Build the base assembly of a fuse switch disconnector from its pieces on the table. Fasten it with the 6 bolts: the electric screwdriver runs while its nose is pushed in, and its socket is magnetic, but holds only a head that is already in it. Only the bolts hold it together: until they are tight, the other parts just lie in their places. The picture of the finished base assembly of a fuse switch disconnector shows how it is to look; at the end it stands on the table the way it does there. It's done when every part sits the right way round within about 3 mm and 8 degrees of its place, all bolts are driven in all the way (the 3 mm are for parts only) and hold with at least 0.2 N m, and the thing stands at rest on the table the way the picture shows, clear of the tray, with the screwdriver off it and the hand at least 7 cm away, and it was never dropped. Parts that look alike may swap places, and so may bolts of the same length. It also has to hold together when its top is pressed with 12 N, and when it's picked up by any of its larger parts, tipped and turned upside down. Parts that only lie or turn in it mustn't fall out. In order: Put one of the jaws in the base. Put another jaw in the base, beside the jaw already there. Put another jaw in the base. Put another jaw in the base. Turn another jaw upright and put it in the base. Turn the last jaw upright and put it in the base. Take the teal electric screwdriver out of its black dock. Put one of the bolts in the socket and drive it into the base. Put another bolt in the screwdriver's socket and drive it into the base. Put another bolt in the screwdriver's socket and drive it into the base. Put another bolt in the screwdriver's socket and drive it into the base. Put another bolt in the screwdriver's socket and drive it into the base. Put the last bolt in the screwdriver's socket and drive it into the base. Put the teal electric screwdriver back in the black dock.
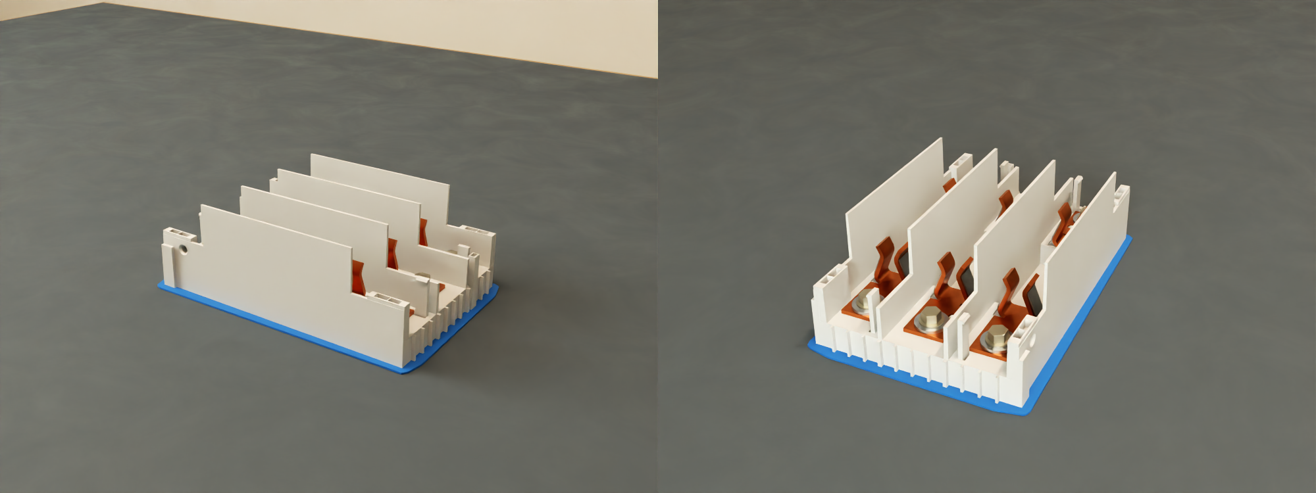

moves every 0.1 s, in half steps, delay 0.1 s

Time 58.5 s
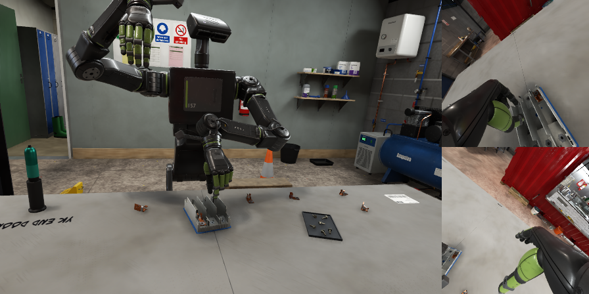C514 R451488420500600501523501403096t515488623i521606624m504606625r487607622l472604602e391489465 L501583441498600500459499591012t515472625i515434626m506456574r490460566l479461560e558548499

L569512579500510500500
L571512577500510498500e585502562
L571512577502508498500
L569512577502508500500
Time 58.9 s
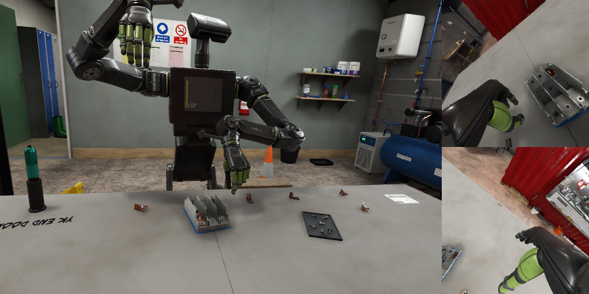C514 R451488420500600501523501403096t515488623i521606624m504606625r487607622l472604602e391489465 L514585455499600500465500594012t515472625i515434626m506456574r490460566l479461560e572550509

L565512576500510500500
L558510572500510500500e568478574
L547508560500506500500
L534504541500504500500
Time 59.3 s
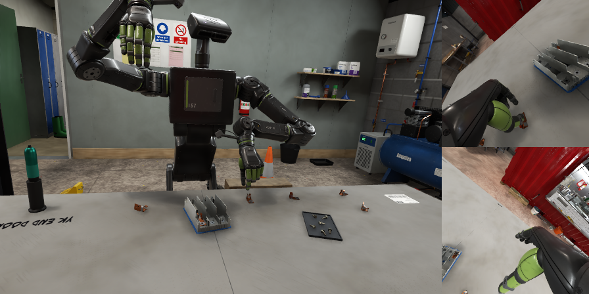C514 R451488420500600501523501403096t515488623i521606624m504606625r487607622l472604602e391489465 L528588471499600500471500596012t515472625i515434626m506456574r490460566l479461560e588547526

L522502524
L511500511502502500500
hold
hold
